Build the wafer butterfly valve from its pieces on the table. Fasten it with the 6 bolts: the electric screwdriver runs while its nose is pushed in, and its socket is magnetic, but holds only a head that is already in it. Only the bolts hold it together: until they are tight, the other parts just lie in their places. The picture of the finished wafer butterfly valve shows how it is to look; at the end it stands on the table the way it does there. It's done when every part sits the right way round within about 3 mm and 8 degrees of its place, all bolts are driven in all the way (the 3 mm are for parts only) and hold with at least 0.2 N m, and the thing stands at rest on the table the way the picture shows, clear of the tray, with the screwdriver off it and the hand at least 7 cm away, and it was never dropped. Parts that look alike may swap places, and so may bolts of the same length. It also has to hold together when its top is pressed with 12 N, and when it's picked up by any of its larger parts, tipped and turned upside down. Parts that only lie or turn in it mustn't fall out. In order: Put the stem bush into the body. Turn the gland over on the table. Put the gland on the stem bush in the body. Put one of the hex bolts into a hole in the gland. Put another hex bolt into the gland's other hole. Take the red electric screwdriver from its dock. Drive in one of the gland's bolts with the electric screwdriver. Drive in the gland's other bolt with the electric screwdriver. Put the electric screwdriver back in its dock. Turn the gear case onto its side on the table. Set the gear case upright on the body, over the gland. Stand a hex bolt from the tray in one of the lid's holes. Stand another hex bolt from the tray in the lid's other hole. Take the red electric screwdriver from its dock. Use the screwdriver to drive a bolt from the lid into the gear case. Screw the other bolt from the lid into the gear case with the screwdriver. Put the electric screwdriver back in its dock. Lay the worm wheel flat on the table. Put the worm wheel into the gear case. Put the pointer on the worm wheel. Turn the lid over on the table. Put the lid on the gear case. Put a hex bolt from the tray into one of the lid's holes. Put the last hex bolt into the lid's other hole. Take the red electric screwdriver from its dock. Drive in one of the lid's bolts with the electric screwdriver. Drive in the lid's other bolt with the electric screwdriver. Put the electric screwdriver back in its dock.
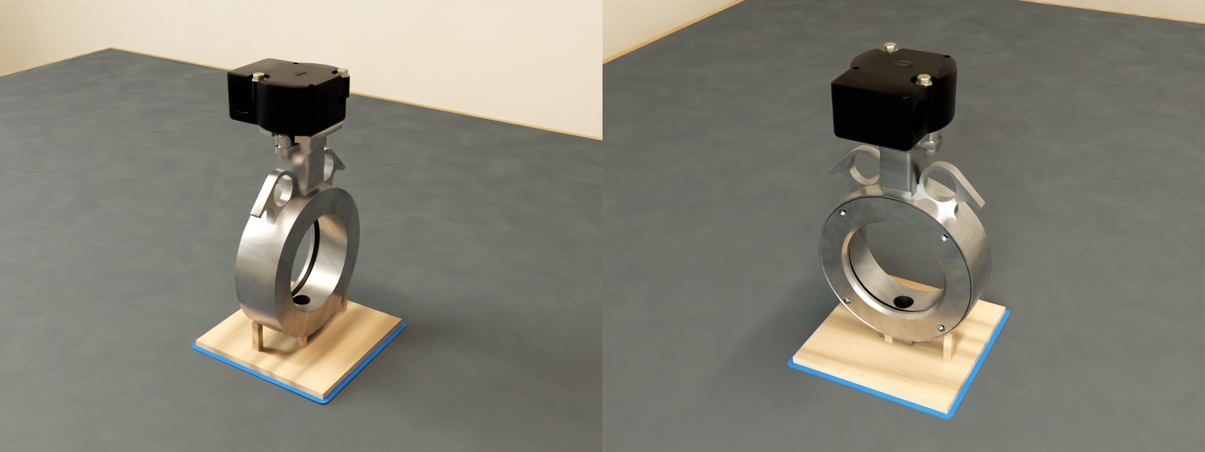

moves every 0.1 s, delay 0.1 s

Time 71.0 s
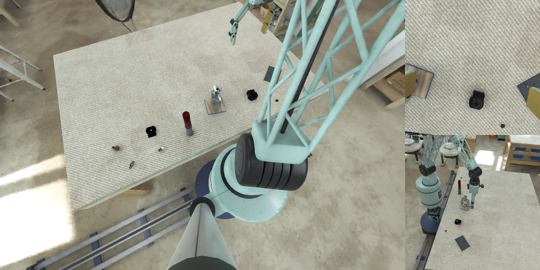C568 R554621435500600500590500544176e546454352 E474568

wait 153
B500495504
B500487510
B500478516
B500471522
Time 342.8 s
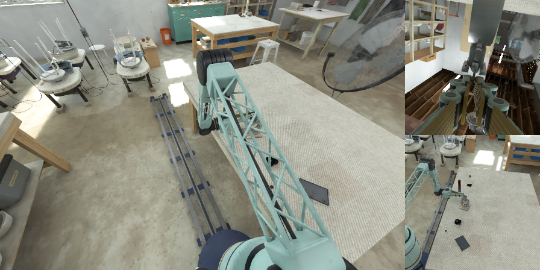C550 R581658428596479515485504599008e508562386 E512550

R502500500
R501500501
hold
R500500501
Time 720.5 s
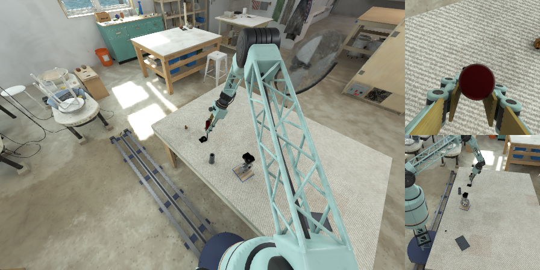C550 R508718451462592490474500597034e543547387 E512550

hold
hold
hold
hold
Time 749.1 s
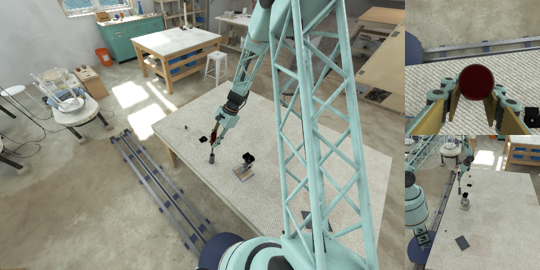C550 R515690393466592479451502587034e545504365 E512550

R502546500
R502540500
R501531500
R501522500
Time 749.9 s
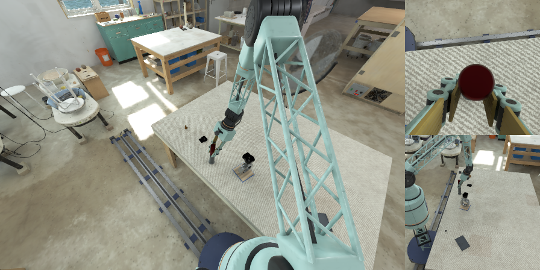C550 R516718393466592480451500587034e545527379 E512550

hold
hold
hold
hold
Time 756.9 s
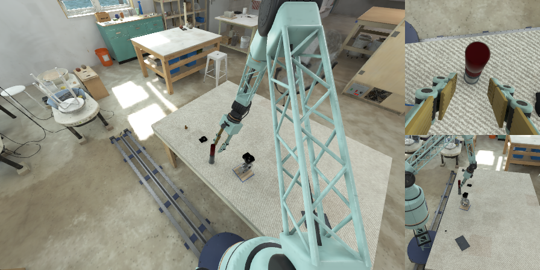C550 R525708399467592481451500587056e552519375 E512550

R499491506
R498489516
R496491529
R495494535
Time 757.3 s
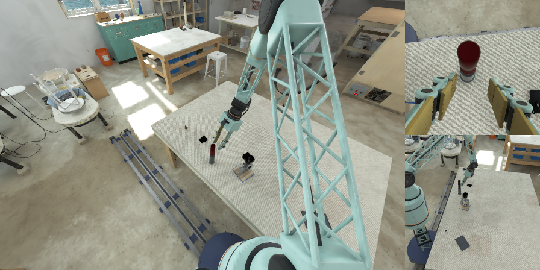C550 R525705402467592481451500587056e552517374 E512550

R494497533
R495498526
R497500518
R499500510
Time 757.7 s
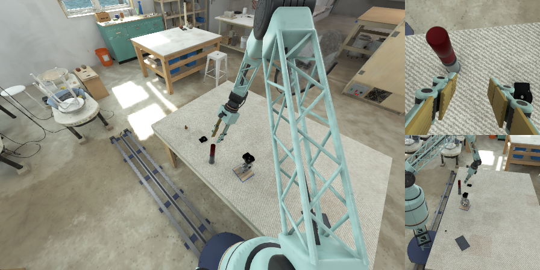C550 R523703417467592480450502587056e550521376 E512550

hold
hold
hold
hold
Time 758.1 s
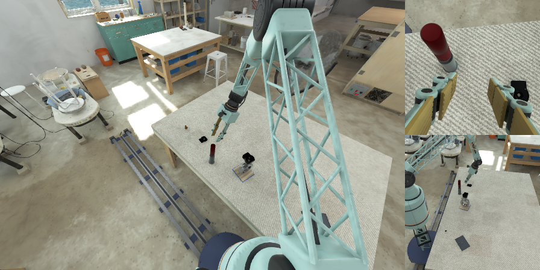C550 R523703418467592480451501587056e550522377 E512550

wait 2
B501501500
B505508500
B511518500
B519528500
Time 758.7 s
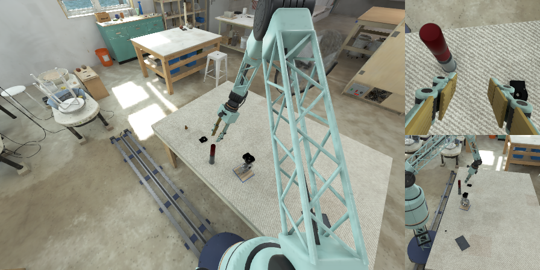C550 R522703419467592481451500587056e550522377 E512550

B525536500
B529544500
B532549500
B534552500
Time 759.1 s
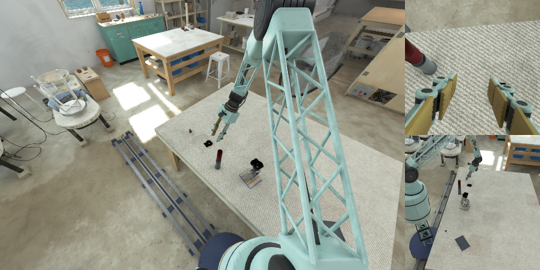C550 R522703419467592481451500587056e550522377 E512550

B535553499
B535552499
B532550500
B529545500
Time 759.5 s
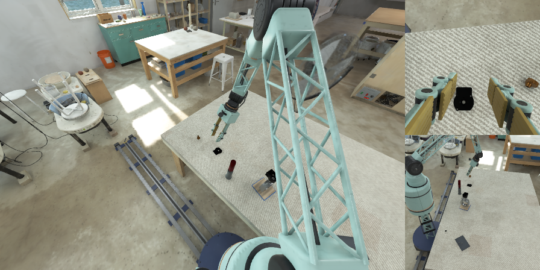C550 R523703418467592481451500587056e550522376 E512550

B526538500
B520530500
B513520500
B506510500
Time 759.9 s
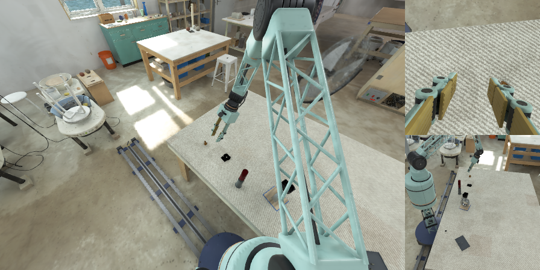C550 R523703418467592480451501587056e550522376 E512550

hold
hold
hold
hold
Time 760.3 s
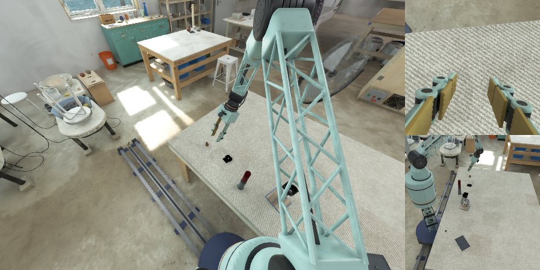C550 R522703419467592481451501587056e550522377 E512550

hold
hold
hold
hold
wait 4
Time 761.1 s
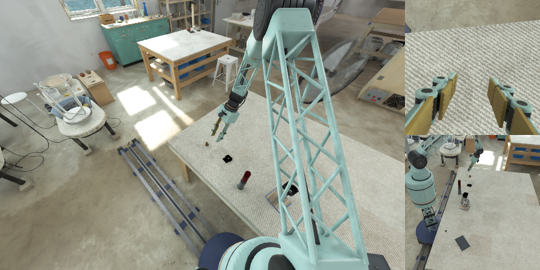C550 R523703418467592481451500587056e550522377 E512550

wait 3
R499500501
R495501504499500499500
R491504507497500497503
R488509509493500493500
R488512510490500489506
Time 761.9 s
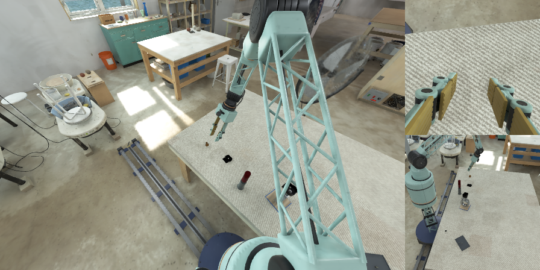C550 R520704421470593478451505587057e548524378 E512550

R488513510490500486500
R488512508491500484503
R489511507493500483500
R489511507495500482503
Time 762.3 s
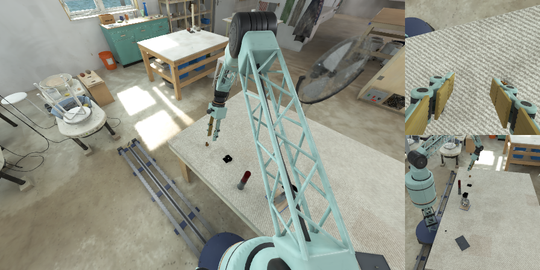C550 R515708424486593465454525585065e535536383 E512550

R489511506497500481500
R489511505499500481503
R490511505501500481500
R491511505503500481500
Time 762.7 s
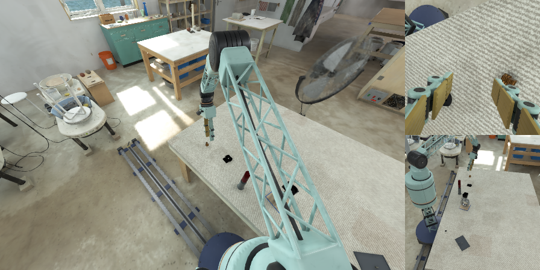C550 R510713427512590459465543583070e519548384 E512550

R490510505505500481500
R490511504506500481504
R490510503507499482500
R490510503509499483503
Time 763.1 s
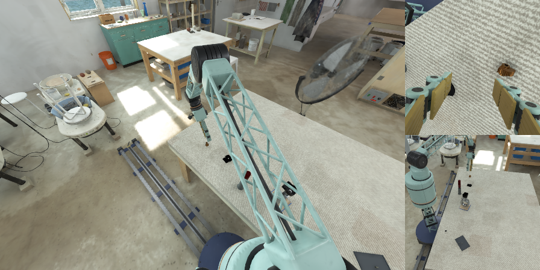C550 R506717430535586464478545587074e503557383 E512550

R491509503510499483500
R492510503511498484500
R493511503512498485500
R492509502513498486504
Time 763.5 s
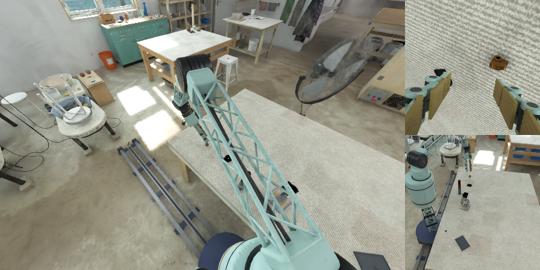C550 R502722431555580476487536592077e489565380 E512550

R492510502514498487500
R493511502515497488503
R493509501515497489500
R492509501516497490500
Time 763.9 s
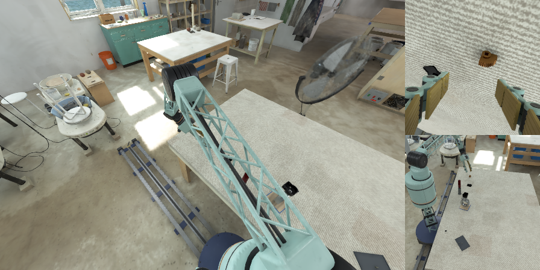C550 R499726432569572493491519598083e476571375 E512550

R492513503515497492500
R493515504512497494500
R497513504507498497500
R499510502503498499505
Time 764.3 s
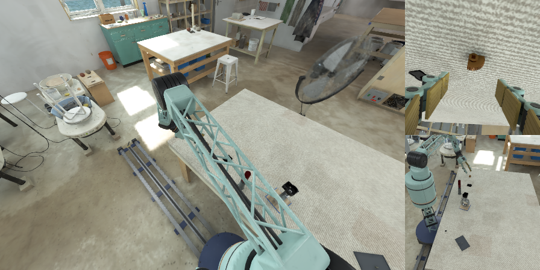C550 R496731434576565508489501599083e467578371 E512550

R501505501
hold
R500500499500500500497
hold
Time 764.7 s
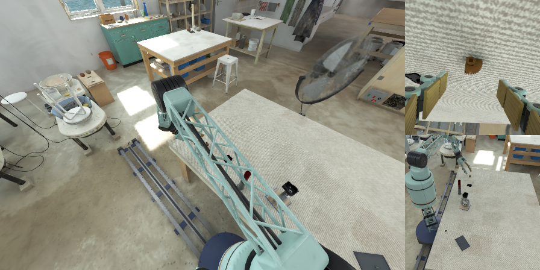C550 R496733434576564510488500599088e466580371 E512550

hold
hold
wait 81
R502504501500500500485
R506512502
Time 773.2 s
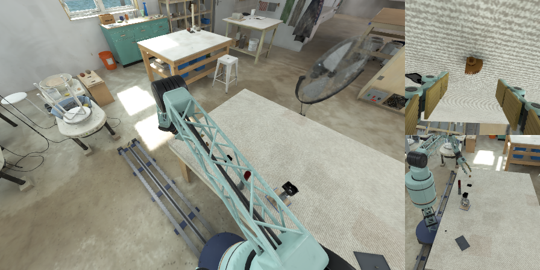C550 R496733434576564509488500599085e466581371 E512550

R509517502500500500470
R510518501500499501500
R508515500500499501484
R506512500
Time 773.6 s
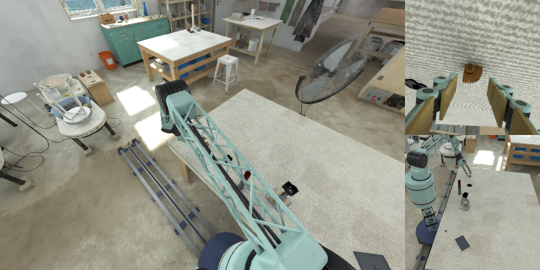C550 R500740434576564509488500599050e467586373 E512550

R504510501
R504507501
R503505501
R501504500
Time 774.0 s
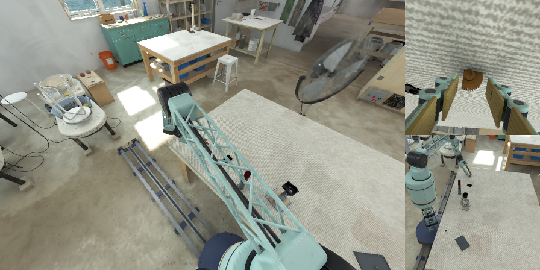C550 R502744435576564509488500599049e469589374 E512550

R501503500
R501502500
hold
R500501500
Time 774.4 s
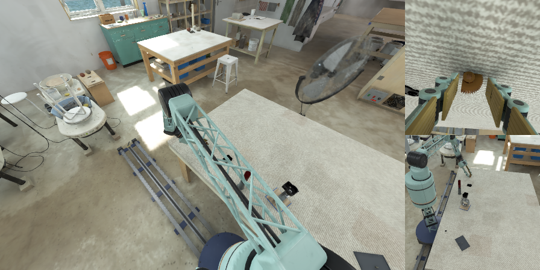C550 R502745435576564509488500599049e469590374 E512550

R500501500
R501502500
hold
hold
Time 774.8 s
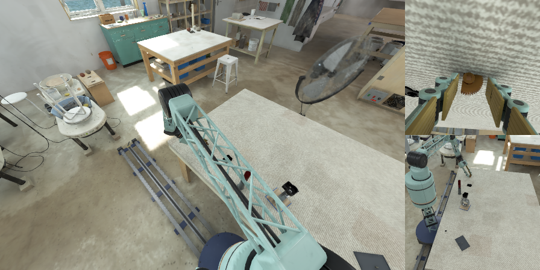C550 R502746435576565509488500599049e469591374 E512550

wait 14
R500500500500499500478
hold
hold
hold
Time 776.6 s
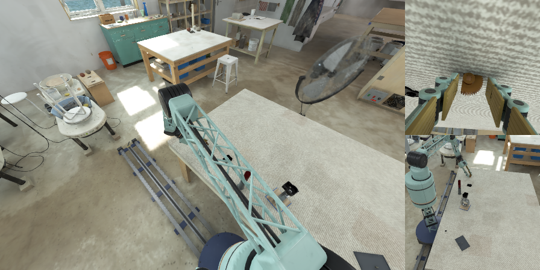C550 R502746435576565510487500599047e469590374 E512550

hold
hold
hold
R500500500500501500490
hold
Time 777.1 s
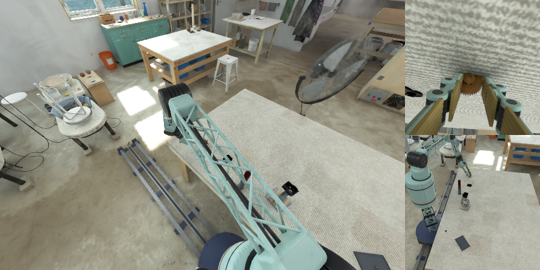C550 R502746435576565510487500599035e469590374 E512550

R500500500500500500500
hold
hold
hold
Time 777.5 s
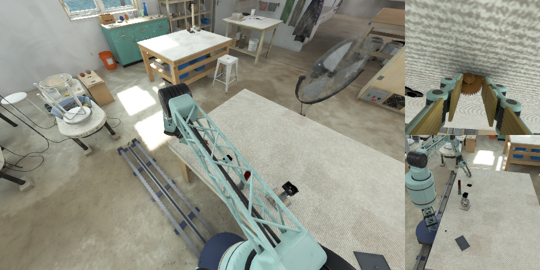C550 R502746435576565510487500599035e469590374 E512550

hold
hold
hold
hold
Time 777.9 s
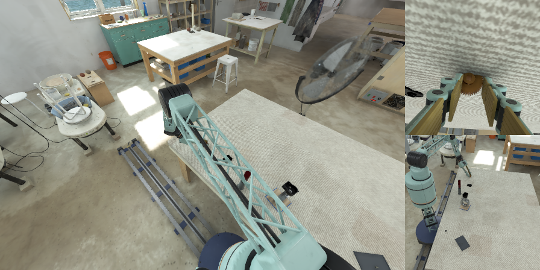C550 R502746435576565510487500599035e469590374 E512550

hold
hold
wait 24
R500494501
R500486501
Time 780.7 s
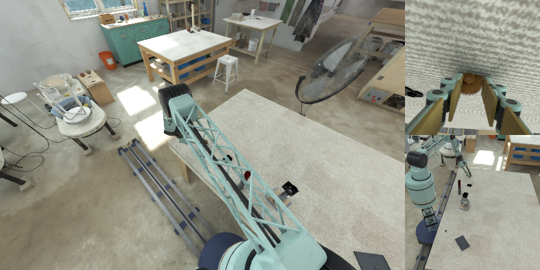C550 R502746435576565510487500599035e469590374 E512550

R500480500
R500480499
R500484500
R500489500
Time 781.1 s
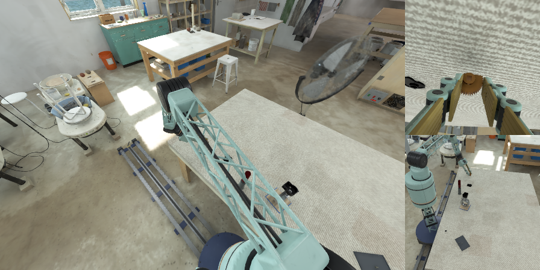C550 R502738435575565511487499599035e469583373 E512550

R501495500
hold
hold
hold
